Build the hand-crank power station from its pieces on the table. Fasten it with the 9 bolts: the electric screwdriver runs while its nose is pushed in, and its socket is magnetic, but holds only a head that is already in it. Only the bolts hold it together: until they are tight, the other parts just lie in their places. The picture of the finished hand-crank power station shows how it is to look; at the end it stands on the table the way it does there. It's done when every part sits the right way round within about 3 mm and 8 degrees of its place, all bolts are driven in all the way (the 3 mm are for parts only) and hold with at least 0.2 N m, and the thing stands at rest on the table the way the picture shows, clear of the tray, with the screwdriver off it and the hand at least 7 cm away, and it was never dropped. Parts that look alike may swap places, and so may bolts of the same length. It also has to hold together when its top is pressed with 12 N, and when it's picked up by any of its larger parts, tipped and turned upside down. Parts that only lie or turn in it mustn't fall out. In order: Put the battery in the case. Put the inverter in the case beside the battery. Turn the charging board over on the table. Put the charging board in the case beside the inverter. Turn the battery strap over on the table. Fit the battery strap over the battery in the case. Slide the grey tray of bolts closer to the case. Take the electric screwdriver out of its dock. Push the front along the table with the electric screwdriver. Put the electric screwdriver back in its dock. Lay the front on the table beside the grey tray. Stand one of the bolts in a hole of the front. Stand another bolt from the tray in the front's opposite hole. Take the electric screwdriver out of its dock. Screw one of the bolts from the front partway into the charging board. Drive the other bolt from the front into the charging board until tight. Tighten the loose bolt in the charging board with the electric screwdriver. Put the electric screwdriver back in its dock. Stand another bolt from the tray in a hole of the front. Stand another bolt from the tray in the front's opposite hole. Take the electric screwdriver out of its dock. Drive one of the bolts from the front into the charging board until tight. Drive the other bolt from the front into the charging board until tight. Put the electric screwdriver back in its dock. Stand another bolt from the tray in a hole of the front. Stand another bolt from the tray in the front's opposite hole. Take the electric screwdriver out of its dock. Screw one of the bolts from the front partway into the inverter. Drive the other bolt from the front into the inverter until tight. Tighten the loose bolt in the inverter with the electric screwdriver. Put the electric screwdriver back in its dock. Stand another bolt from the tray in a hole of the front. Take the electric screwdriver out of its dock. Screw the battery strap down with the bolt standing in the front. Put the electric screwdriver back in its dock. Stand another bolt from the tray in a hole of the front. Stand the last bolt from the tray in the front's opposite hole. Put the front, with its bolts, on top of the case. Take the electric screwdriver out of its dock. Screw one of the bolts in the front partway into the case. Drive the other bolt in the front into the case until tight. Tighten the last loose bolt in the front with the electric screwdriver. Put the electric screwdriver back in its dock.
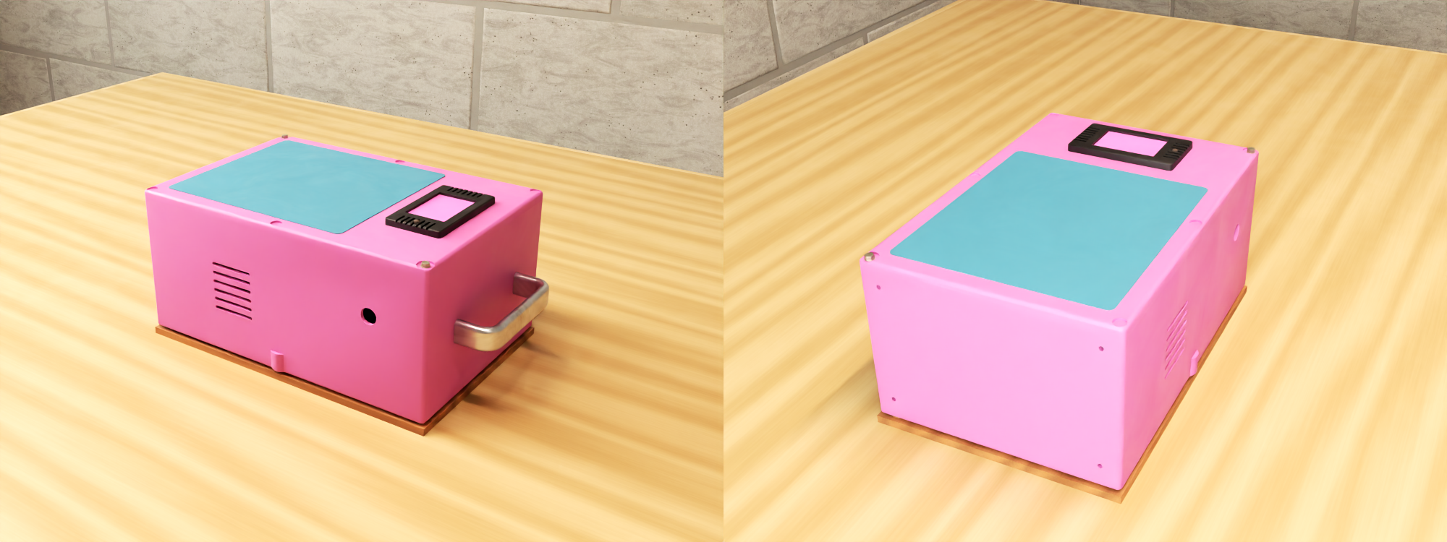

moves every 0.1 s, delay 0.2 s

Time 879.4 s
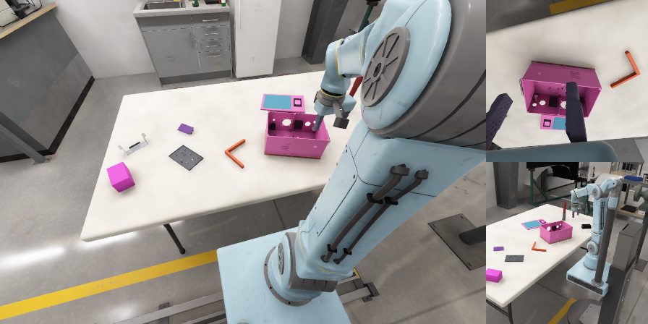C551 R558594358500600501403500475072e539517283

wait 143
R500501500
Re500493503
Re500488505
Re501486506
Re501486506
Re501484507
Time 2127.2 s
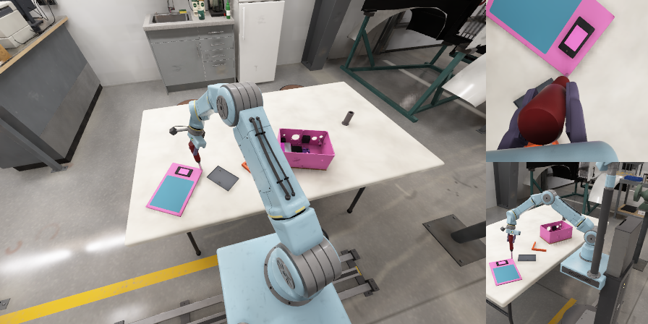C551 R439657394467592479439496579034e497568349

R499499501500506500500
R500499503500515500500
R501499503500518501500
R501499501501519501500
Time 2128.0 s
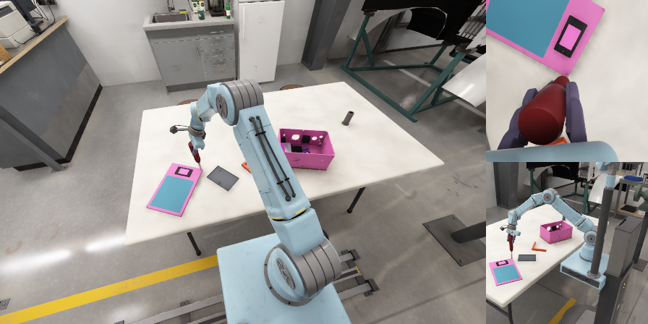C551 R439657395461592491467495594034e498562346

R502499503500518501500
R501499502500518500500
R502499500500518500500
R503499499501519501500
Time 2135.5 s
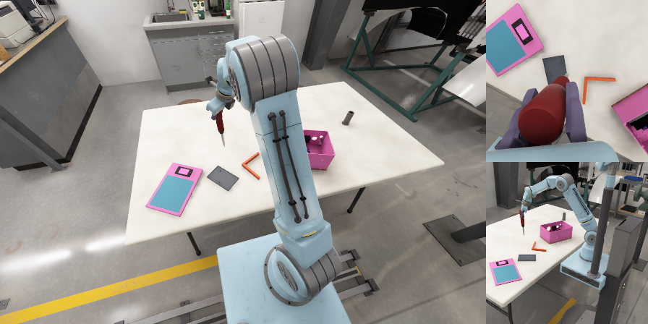C551 R484615409473593523562499579034e509536323

R553499518499517499500
R553499519499517499500
R553500519499516499500
R553500518500516499500
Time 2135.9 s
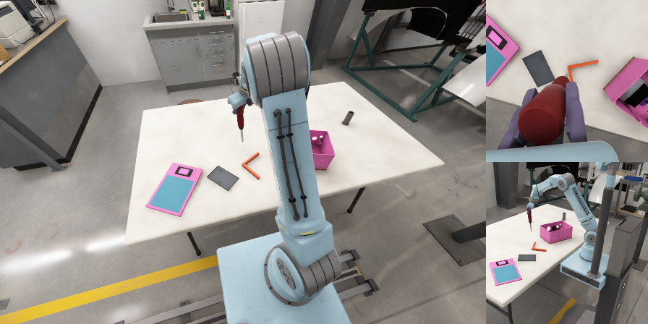C551 R507615417480594528579499561034e514536327

R552498517501516500500
R553498517501517500500
R553499519501516500500e517508516
R552499519501516500500
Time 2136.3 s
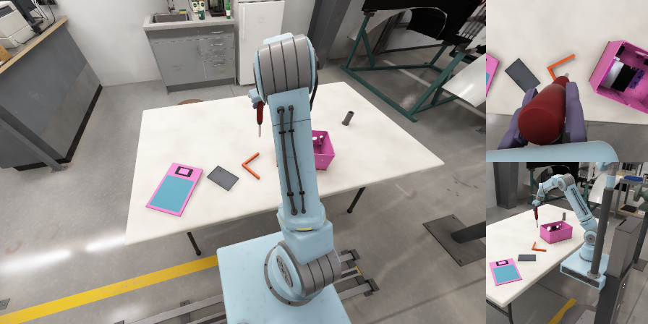C551 R529615425488594532592498539034e519539332

R552498518501516501500
R552499518502516501500
R552502518502516501500
R551506517503516500500
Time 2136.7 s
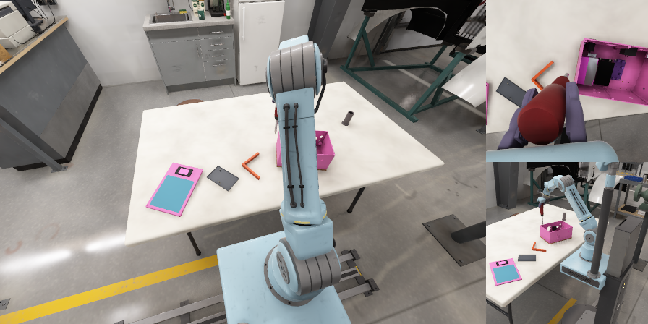C551 R549615432494593536598499520034e527544340

R540517514502513500500
R528529509502509500500
R514538505501504501500
R504540501
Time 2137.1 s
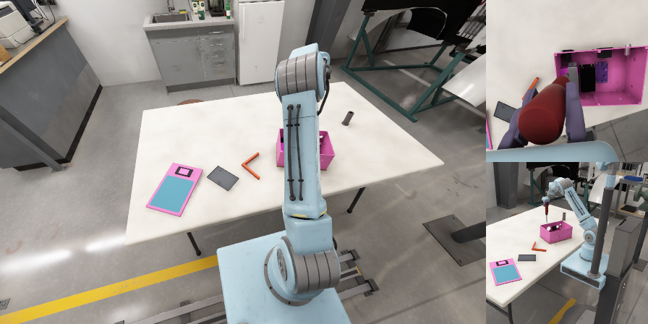C551 R567623438501592539600499500034e533552348

R499540499500500500500
R499538499
R499534499
R499526500
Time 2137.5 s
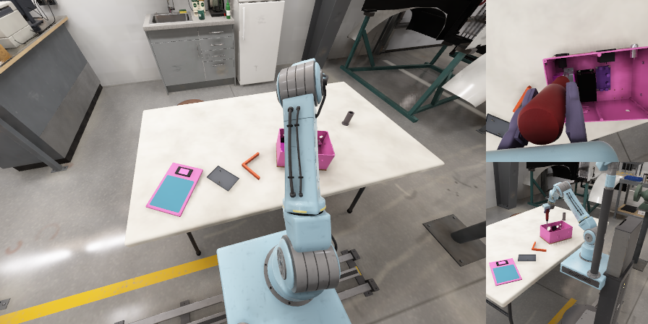C551 R568642438501592539600499499034e534558353

R499514500
hold
R500499499
hold
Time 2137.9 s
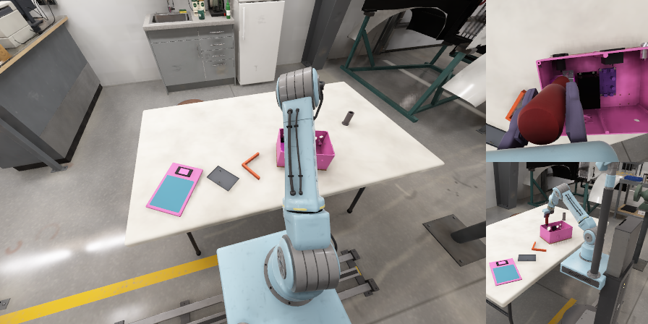C551 R568648438501592539600499499034e535562355

hold
hold
hold
hold
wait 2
